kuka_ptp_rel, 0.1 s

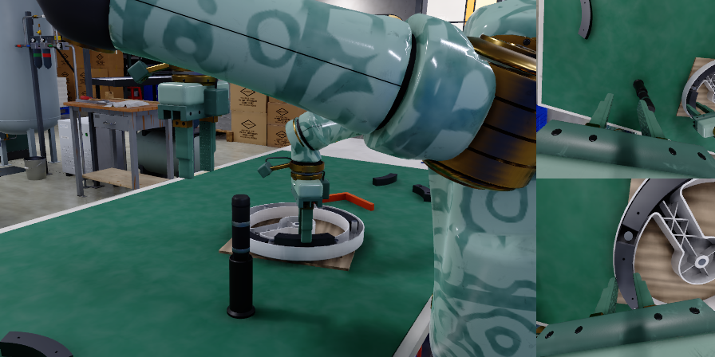R joints 86 41 -91 109 108 -101 64, 460 -165 65, -1 0 -100, 60 -80 -1, 28. L joints 121 35 -99 104 141 -108 109, 481 141 261, 0 0 -100, 12 -99 0, 42. Torso joints 258. Base. Camera 33 648 417, 52 -82 -25, -84 -54 1

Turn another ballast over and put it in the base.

R: PTP_REL {A1 -0.31, A2 -0.09, A3 -0.07, A4 -0.09, A5 -0.42, A6 0.22, A7 -0.06}
R: GRIP(0.1)
